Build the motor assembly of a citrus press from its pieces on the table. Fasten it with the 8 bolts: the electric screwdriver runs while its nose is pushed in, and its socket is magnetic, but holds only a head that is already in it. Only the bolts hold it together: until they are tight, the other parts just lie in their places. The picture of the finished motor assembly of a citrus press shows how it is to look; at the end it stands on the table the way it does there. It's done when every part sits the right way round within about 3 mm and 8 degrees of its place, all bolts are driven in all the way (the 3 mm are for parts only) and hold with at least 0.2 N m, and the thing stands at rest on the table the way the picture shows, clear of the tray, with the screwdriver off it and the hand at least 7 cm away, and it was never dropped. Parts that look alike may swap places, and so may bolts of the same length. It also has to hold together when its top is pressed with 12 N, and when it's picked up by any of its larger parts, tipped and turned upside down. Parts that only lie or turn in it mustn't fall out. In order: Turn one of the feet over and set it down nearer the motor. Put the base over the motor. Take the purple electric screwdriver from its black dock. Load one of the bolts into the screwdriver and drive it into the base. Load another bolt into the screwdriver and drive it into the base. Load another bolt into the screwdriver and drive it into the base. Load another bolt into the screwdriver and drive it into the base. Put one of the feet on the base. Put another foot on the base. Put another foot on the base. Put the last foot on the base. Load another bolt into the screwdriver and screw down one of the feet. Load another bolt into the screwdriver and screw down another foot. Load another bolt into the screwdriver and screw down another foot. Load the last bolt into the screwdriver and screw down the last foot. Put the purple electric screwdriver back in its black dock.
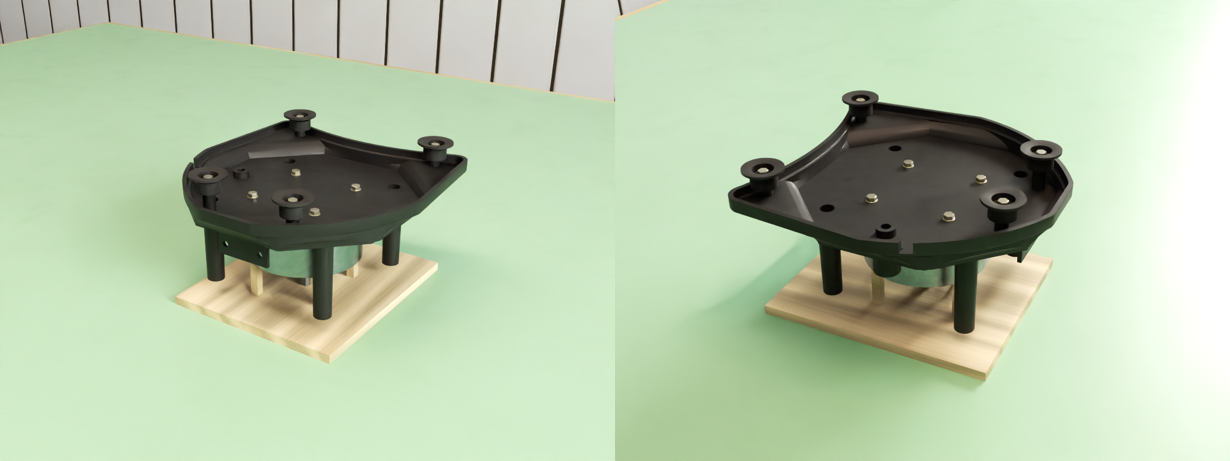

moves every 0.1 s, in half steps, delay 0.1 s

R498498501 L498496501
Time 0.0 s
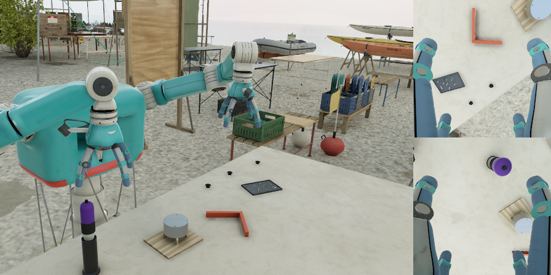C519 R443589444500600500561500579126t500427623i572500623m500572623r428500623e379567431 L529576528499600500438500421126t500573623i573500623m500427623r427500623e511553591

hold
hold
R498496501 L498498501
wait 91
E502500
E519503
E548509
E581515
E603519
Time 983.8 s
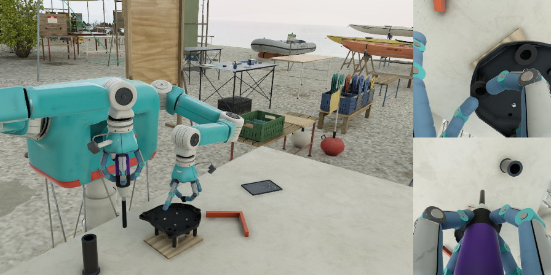C519 R451596453502600499474501597028t500478620i520500619m500519619r479500620e385547421 L487641508499600500579501438018t500516611i582500618m500484611r415500617e524595570

Ri466499474m496469478r536499473 L497512499
Ri466499474m496469478r536499473 L497512499
Ri466499475m496469478r536499473 L498508501
Ri466499475m496469478r536499473 L498504501
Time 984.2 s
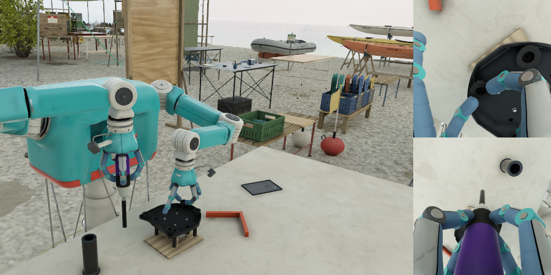C519 R451596453502600499474501597028t500478620i520500619m500519619r479500620e385547421 L486643508499600500579501438018t500516611i582500618m500484611r415500617e524596570

Ri466499475m496469478r536499473
Ri466499474m496469478r536499473 L499498503
Ri466499474m496469478r536499473
Ri466499475m496469478r536499473
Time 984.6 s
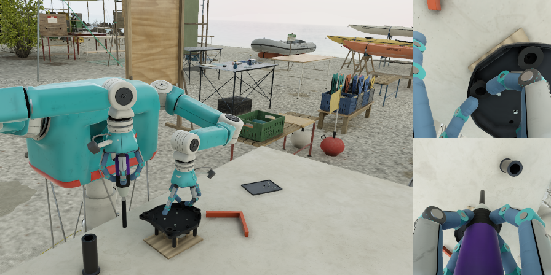C519 R451596453502600499474501597028t500478620i520500619m500519619r479500620e385547421 L486644508499600500579501438018t500516611i582500618m500484611r415500617e524596570

Ri466499475m496469478r536499473
Ri466499475m496469478r536499473
Ri466499474m496469478r536499473
Ri466499474m496469478r536499473
Ri466499475m496469478r536499473
Ri466499475m496469478r536499473
Ri466499475m496469478r536499473 Lt500499499m500502499r499500499
Ri466499474m496469478r536499473 Lt500501500m500499500r499500500
Ri466499474m496469478r536499473 Lt500502500m500498500
Ri466499475m496469478r536499473
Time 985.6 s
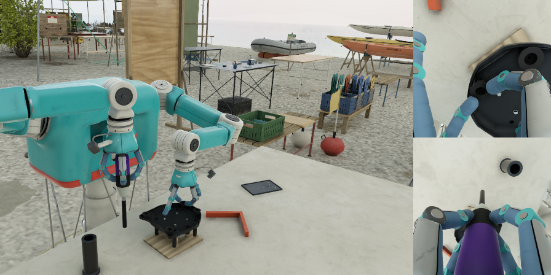C519 R451596453502600499474501597028t500478620i520500619m500519619r479500620e385547421 L486644508499600500579501438019t500516611i582500618m500484611r416500618e524596570

Ri466499475m496469478r536499473
Ri466499474m496469478r536499473 Li501500500
Ri466499474m496469478r536499473 Li507500496r495500496
Ri466499475m496469478r536499473 Li510500494r492500494
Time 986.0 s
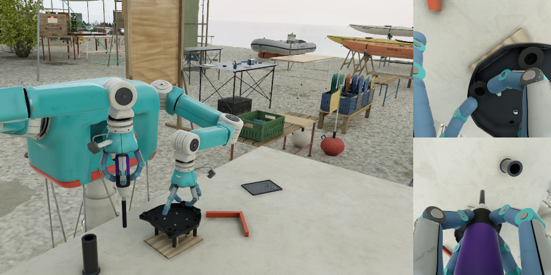C519 R451596453502600499474501597028t500478620i520500619m500519619r479500620e385547421 L486644508499600500579501438022t500518611i584500618m500482611r414500617e524596570

Ri466499475m496469478r536499473 Li510500493r492500493
Ri466499474m496469478r536499473 Li507500494r494500495
Ri466499474m496469478r536499473 Lr497500497
Rt499524485i466499475m496469478r536499473 Li503500498
